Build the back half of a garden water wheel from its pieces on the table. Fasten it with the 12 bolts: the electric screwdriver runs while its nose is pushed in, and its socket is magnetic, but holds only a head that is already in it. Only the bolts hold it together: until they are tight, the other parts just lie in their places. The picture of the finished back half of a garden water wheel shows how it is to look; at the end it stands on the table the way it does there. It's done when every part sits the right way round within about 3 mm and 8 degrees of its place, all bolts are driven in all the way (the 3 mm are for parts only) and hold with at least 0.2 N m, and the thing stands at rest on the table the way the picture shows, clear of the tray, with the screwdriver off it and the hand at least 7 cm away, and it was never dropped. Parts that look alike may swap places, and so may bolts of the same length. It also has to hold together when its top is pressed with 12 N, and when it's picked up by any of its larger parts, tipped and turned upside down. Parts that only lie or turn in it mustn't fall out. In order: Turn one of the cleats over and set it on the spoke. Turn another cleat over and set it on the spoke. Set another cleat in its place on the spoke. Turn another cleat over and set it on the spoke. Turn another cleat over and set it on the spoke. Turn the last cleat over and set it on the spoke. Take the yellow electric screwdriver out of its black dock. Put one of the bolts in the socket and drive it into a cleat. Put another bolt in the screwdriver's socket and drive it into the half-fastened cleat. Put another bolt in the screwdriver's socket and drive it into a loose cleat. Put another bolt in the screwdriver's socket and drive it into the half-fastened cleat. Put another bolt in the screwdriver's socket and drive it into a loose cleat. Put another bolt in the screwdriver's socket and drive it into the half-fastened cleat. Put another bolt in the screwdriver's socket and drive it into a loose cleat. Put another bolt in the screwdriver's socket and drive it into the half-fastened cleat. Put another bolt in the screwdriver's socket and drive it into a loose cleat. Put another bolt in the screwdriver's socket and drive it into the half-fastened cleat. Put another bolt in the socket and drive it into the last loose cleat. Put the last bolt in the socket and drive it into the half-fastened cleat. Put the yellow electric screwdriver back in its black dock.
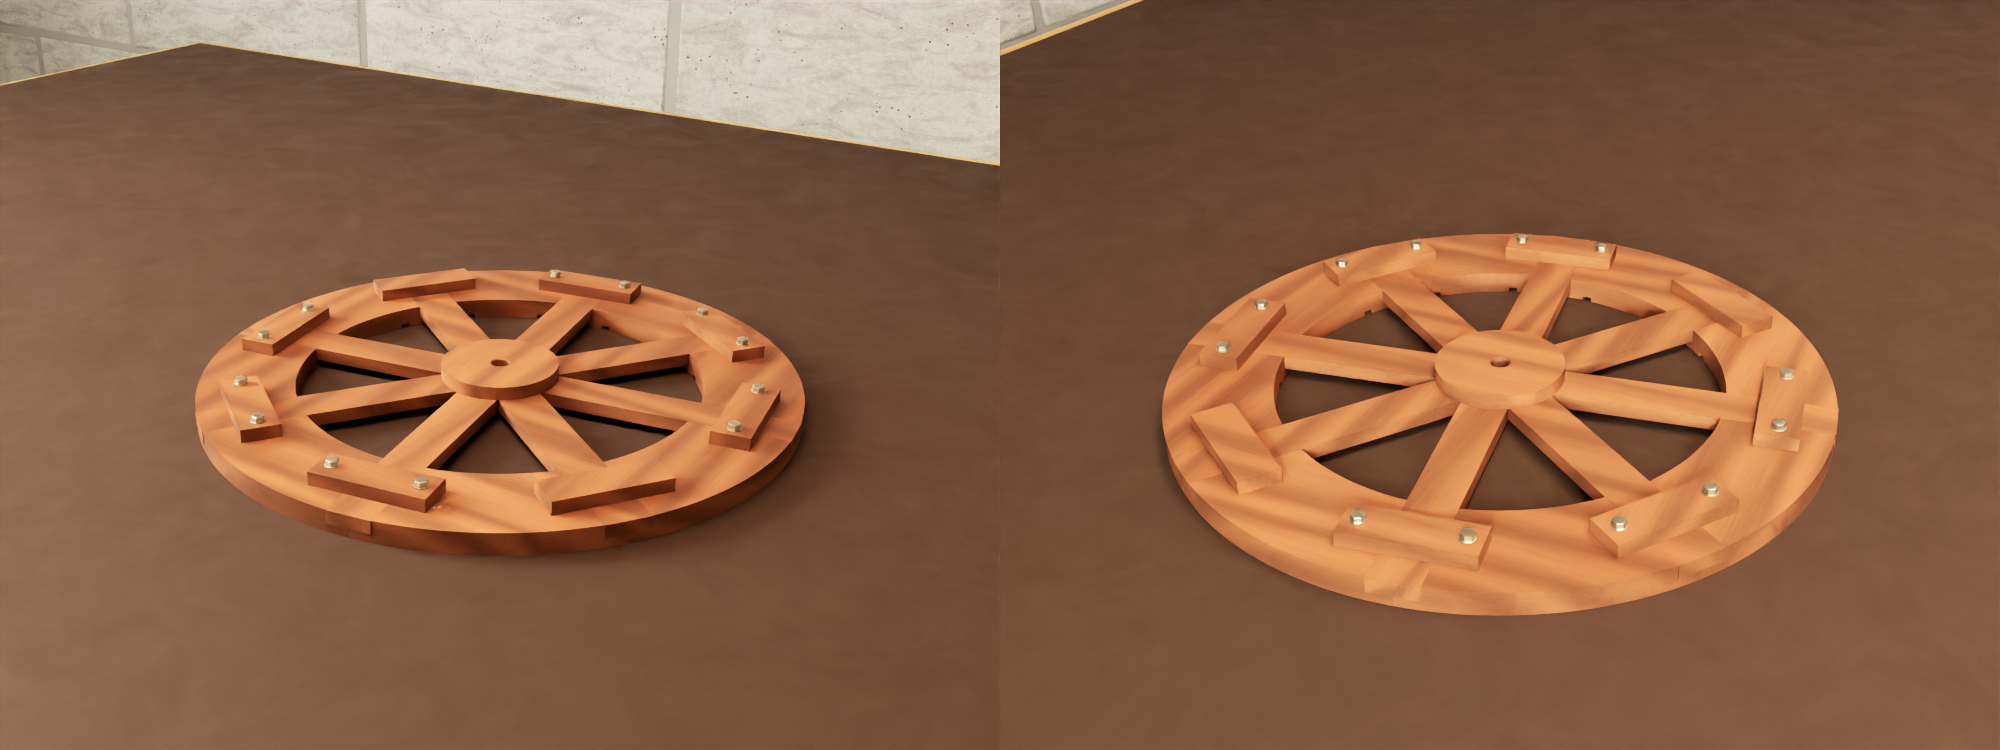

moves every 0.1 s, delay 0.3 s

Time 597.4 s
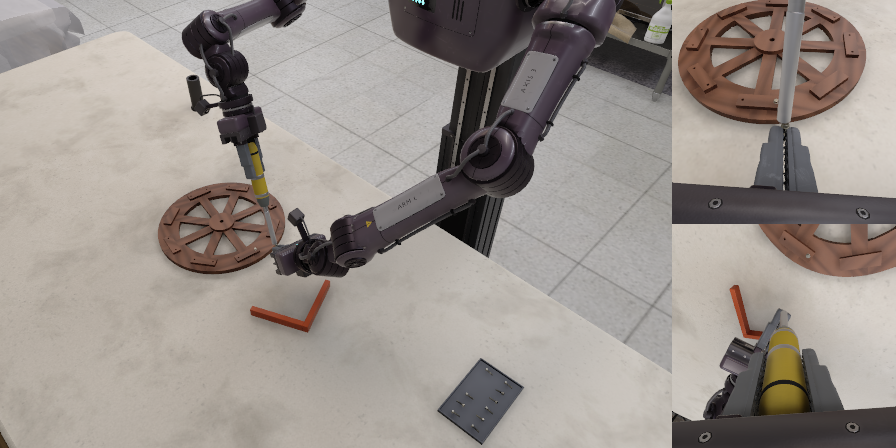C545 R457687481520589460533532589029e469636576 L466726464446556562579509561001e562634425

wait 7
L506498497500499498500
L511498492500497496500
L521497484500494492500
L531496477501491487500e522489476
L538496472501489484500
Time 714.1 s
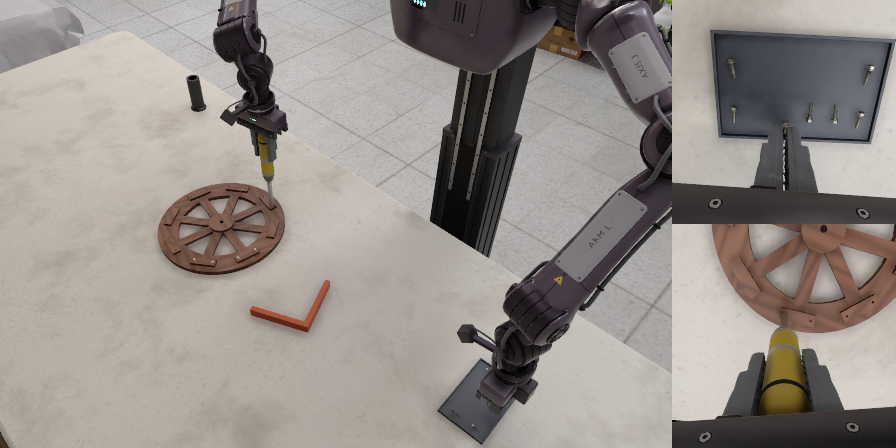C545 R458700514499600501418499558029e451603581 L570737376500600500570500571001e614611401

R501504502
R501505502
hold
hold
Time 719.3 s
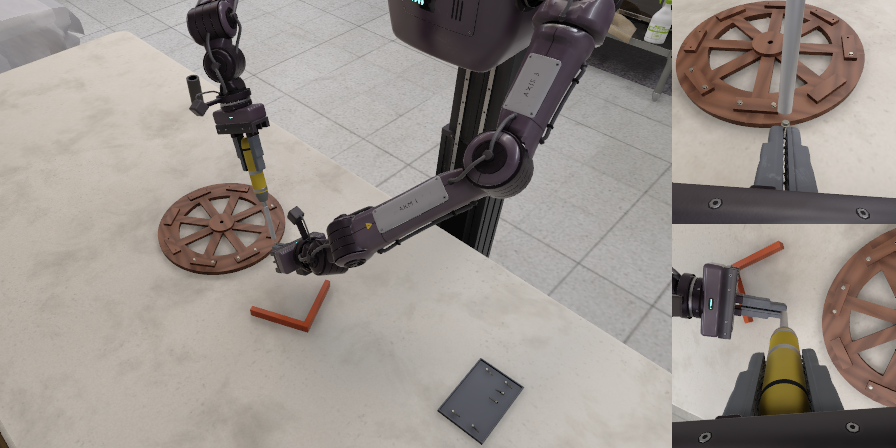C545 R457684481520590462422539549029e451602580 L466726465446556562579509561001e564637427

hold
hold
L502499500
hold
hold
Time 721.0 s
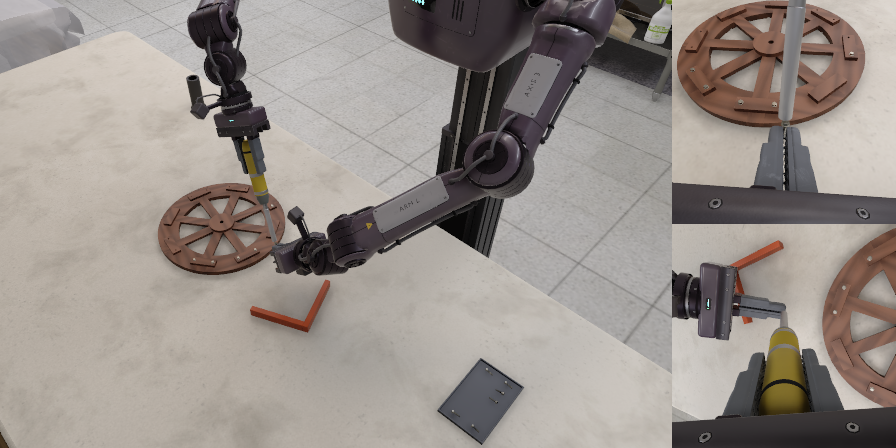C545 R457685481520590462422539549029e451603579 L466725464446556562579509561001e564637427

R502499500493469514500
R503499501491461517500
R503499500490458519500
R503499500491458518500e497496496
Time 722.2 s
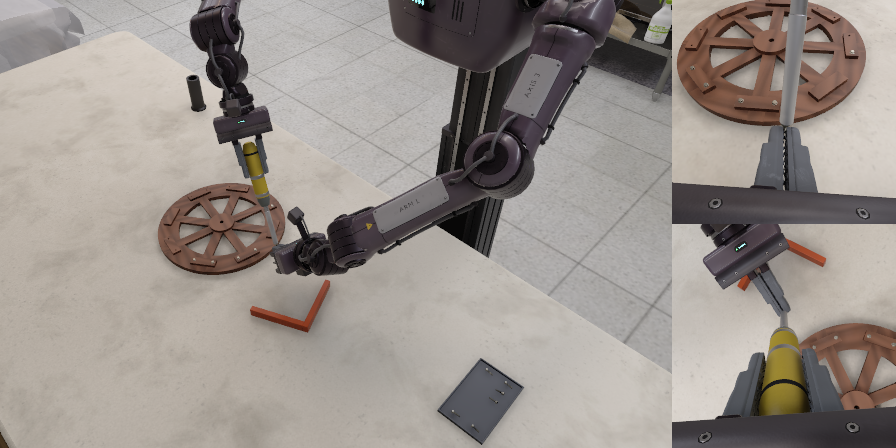C545 R458686481520590461403514483029e450602579 L466726464446557562579509561001e564637427

R501500500508535485500e499501497
R501499500506526489500
R501499500503514494500
hold
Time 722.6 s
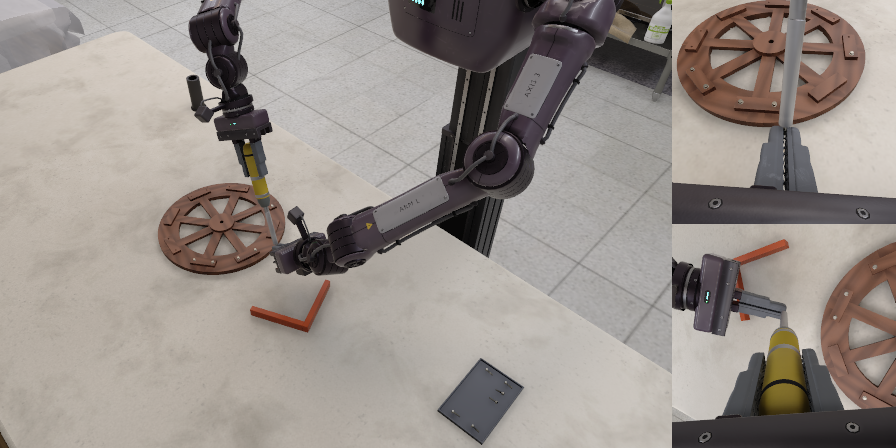C545 R457687481520590462424539552029e451604579 L466726464446557562579509561001e564637427

hold
hold
hold
R502499500499498502500
R502499500498490505500
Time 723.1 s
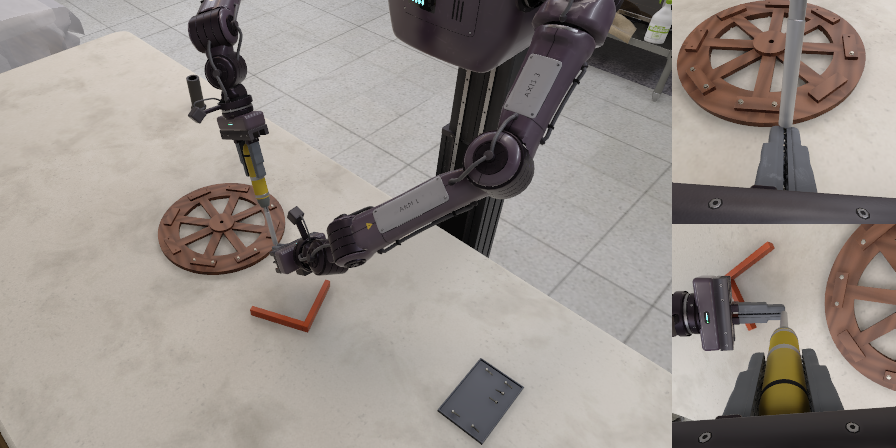C545 R457687481521590462434542562029e451604579 L466725464446557562579510561001e564637427

R501498500496480509500
R501498500493471513500
R502498500492466515500
R502498500492464516500
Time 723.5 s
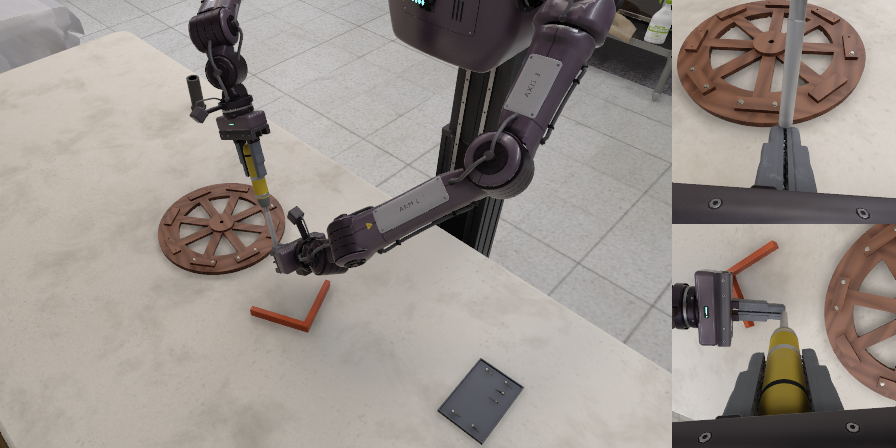C545 R457687481520590462422538549029e450603579 L466725465445557562579510561001e564637427

R503499500493468514500
R502499500495482508500
hold
hold
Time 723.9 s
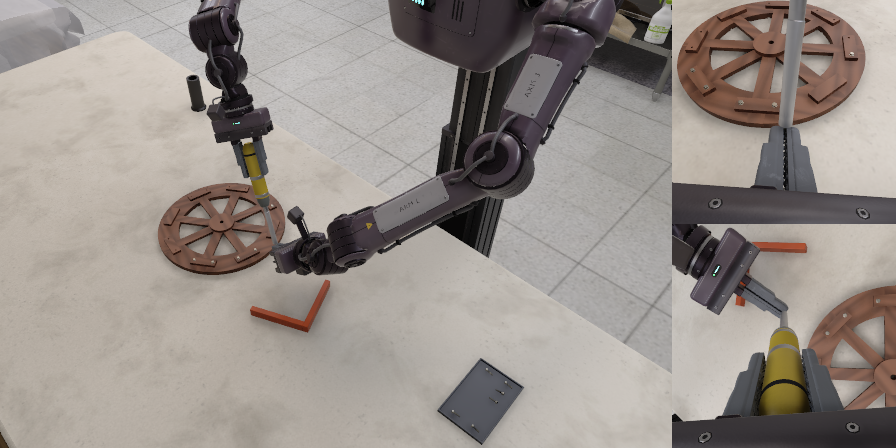C545 R458687481520590462402521499029e450603579 L466725464445556562579509561001e564637427

R502498500500500500500
hold
hold
hold
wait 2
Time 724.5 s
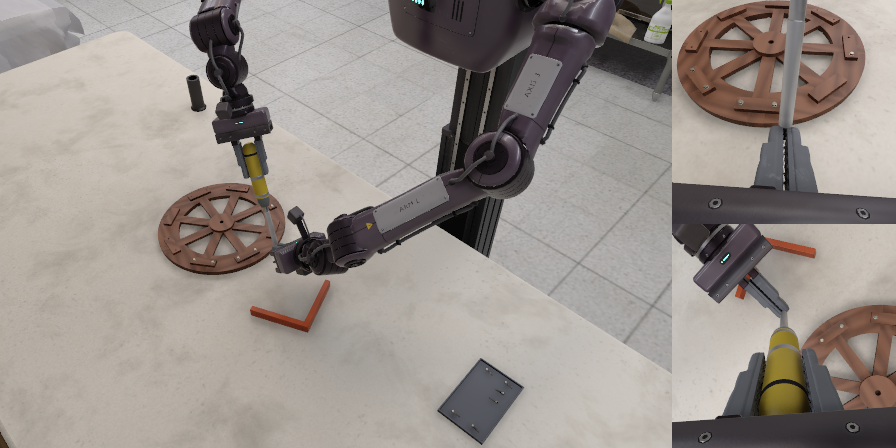C545 R458687481520590461402519494029e450602579 L466725464446556562579509561001e564637427

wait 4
L502499500500500500514
L502499500500500500508
hold
hold
hold
R501496502 L503498498
R500494504 L505496496
R499492512503504500500 L512494488499500499500
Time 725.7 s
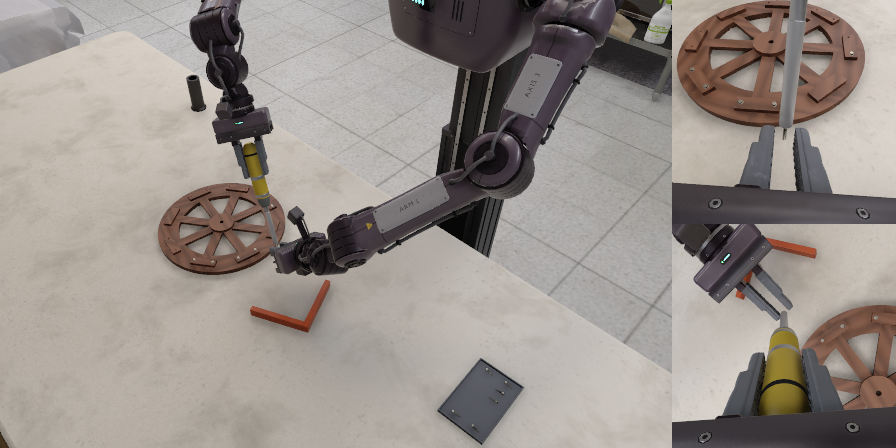C545 R458687481520590461402519494029e450603579 L466725464446557562579509561015e564637426

R498491523506509500500 L521493481498500498500e515491481
R498493535509515499500 L531492475496499495500
R500498544512521499500 L539492473494499493500
R499503548513523500500 L543494470493499492500
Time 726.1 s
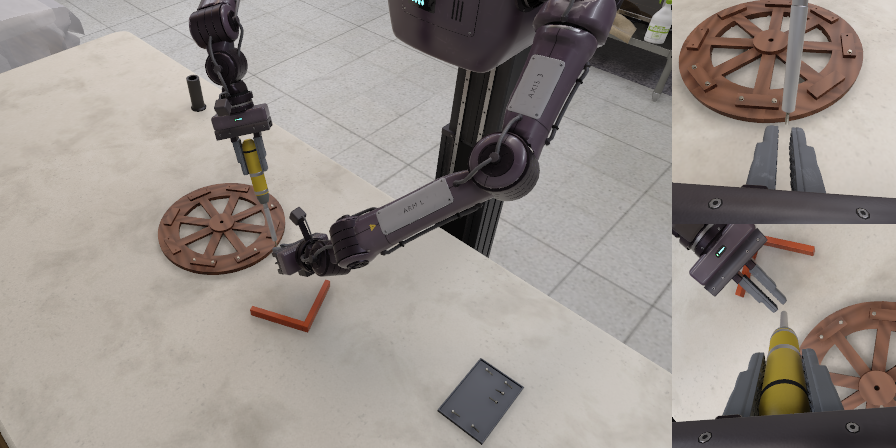C545 R457685483519591463402520497029e451601581 L468724462446557562579509561009e567636424

R495505548512524500500 L545497469493499491500
R495507549512524501500 L544498467492499491500
R496507548512524502500 L543499466492498491500
R498507540510521502500 L544500466492498491500e522481486
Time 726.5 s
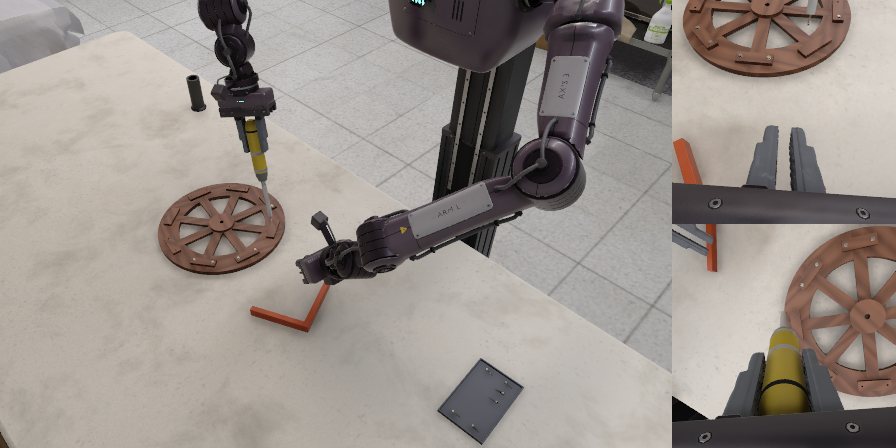C545 R455685504509597476407517533029e456594592 L486721448452569554579506562009e584628410

R499508529507516502500 L545500466492499491500
R499508517504509502500 L545501466492498491500
R500506508 L545504467492498491500
R500503503500501500500 L544505467492498491500
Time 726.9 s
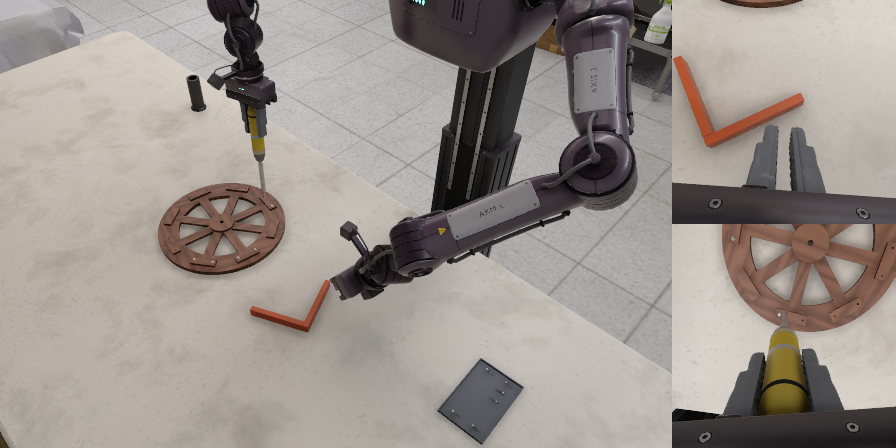C545 R453689523500599490424507564029e460590598 L505721433461581544577503563009e596620404

R501500501 L543506468492498491500
L544507469491498491500
L545507468491498491500e514488497
L546509468491498491500
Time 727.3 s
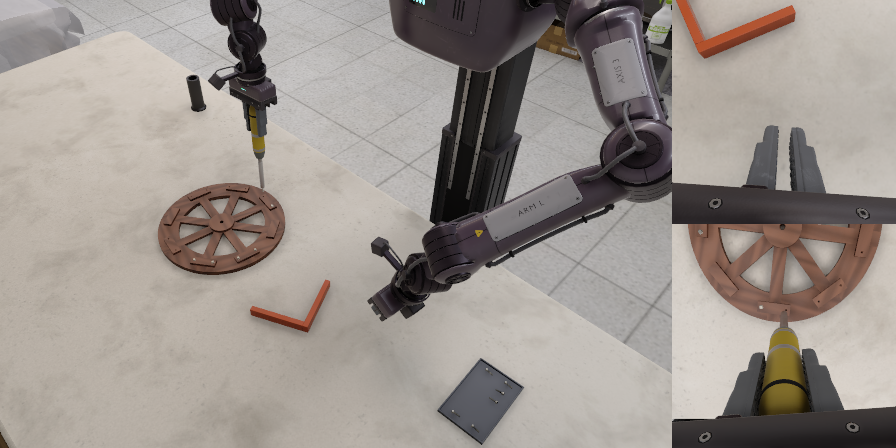C545 R452692526499600492427505568029e460589598 L522723420470589533576501565009e603616402

L546510469491498492500
L546511469492498492500
L544511468492498492500
L541511469491498492500
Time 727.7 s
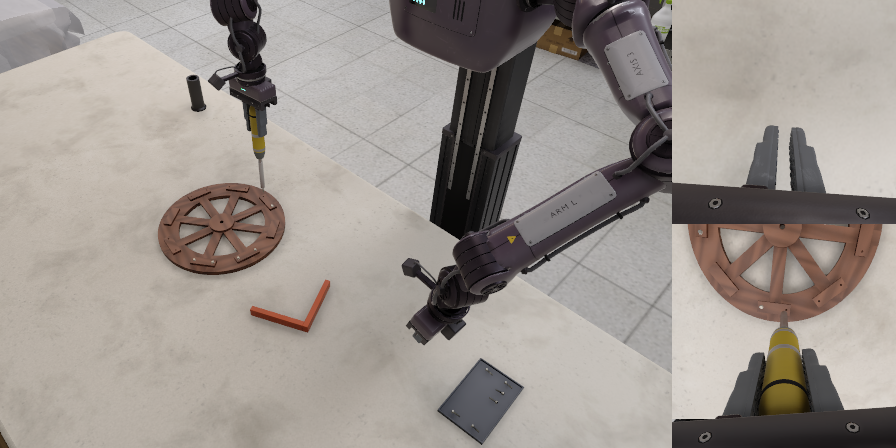C545 R453692526499600492427505569029e460590598 L544727404484597518574500568009e613610401

L538512470492498493500
L530513477494499494500
L521513485495499496500
L511511494e494503500
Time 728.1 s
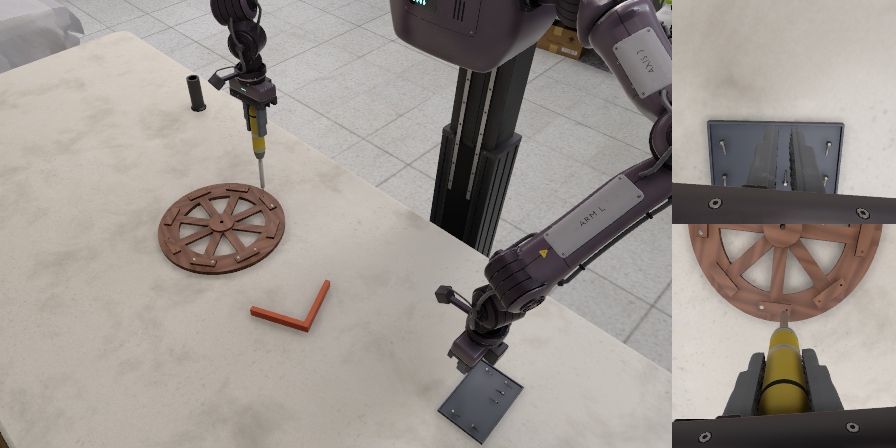C545 R453691526499600492427505569029e460590598 L562732390495600506571500570009e617609402

L504508499
hold
L501501502
hold
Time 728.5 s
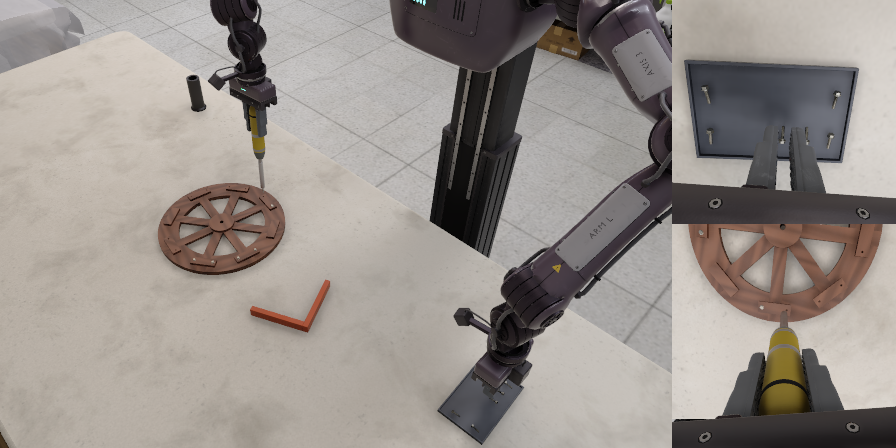C545 R453691526499600492427505569029e460589598 L570737385500600500571500571009e616611402

hold
hold
hold
hold
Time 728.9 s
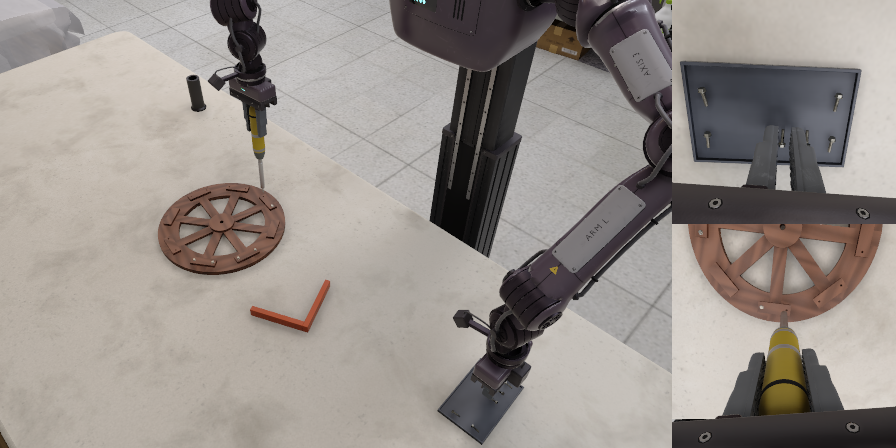C545 R453692526499600492427505569029e460589598 L570738385500600500571500571009e615611402

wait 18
R500502500501500500500 L501502500
R499505499502500500500 L501506499
R499506498502500500500 L501507499
R499506498502500500500 L500506500
R500505499502500500500 L501505501
R500503499502500500500 L502504501
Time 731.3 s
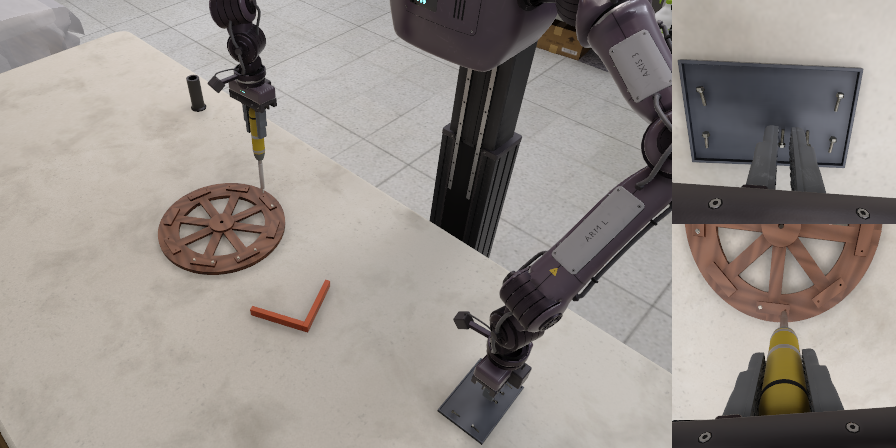C545 R452693525499600493427504569029e459591597 L570739384500600500570500571009e615612403

R501501499 L502503500
R501499498501500500500 L501502500
R500499498502500500500
R500500498502500499500
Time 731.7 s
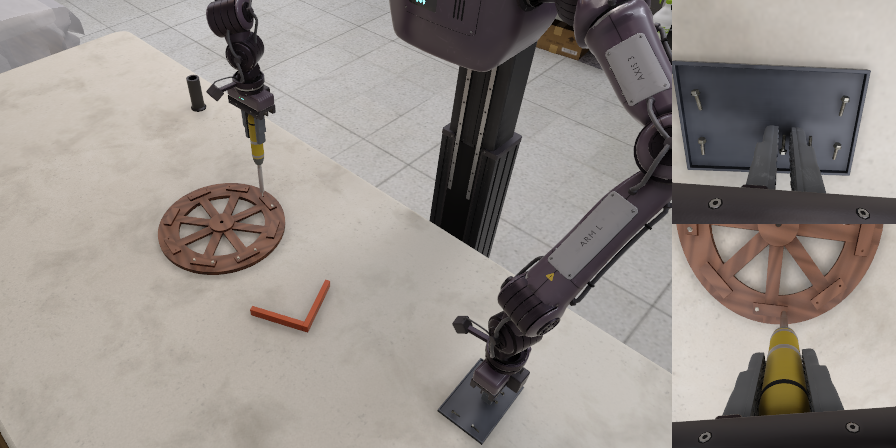C545 R452696525499600497427502569029e457594594 L570742384500600500570500571009e613613403

R500501499502500499500
R501502499
R501502500501500500500
R501502501
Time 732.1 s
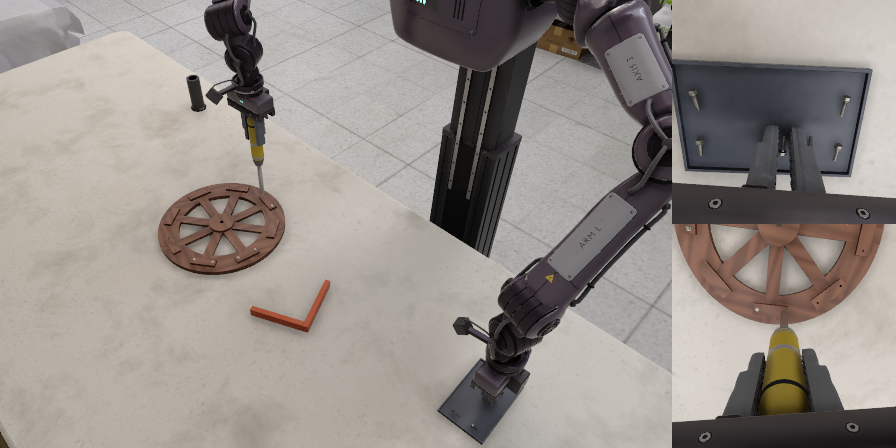C545 R451696523500600499427501569029e456596592 L570743384500600500570500571009e613614403

hold
hold
hold
hold
